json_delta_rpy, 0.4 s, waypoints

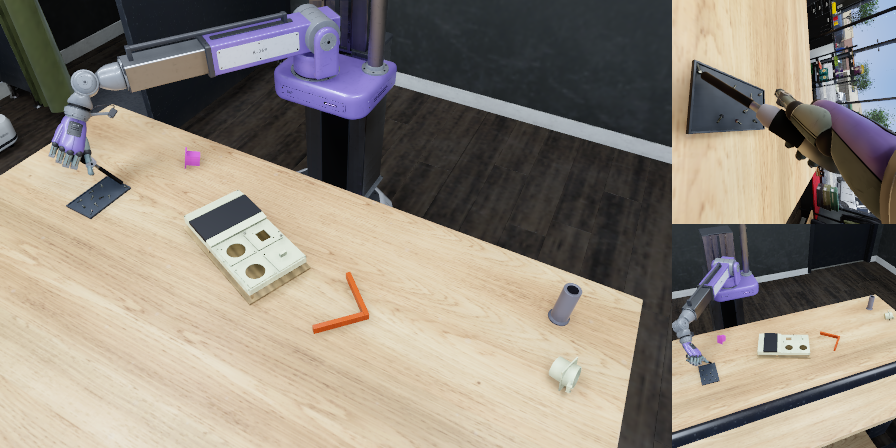R 765 -371 88, 35 -39 -85, 73 68 -1, 0, tips 66 95 79, 21 42 85, 5 34 80, -11 33 76, -27 37 71. Base. Camera 1426 809 1021, -62 -33 -71, -48 88 1

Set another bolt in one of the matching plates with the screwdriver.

{"arm": {"position": {"x": -3.9, "y": -28.0, "z": -50.5}, "rotation": {"roll": 14.1, "pitch": 13.8, "yaw": -7.4}, "thumb": {"thumb_x": -1.4, "thumb_y": 0.3, "thumb_z": 0.2}, "index": {"index_x": 0.1, "index_y": -1.5, "index_z": -4.9}, "middle": {"middle_x": 0.1, "middle_y": -0.2, "middle_z": -5.0}, "ring": {"ring_x": 0.0, "ring_y": -0.6, "ring_z": -3.8}, "little": {"little_x": 0.1, "little_y": -0.3, "little_z": -1.3}}, "base": {"forward": 0.0, "left": -0.2, "turn_left": 0.0}}
